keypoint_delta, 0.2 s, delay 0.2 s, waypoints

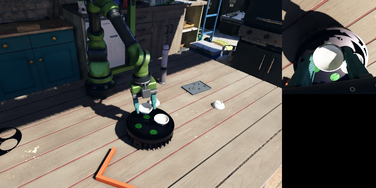R 36 487 643, 14 99 4, 96 -14 26, 59. Camera 590, 2 55 83, 100 -4 0

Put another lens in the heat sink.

R501500500505499501493501499
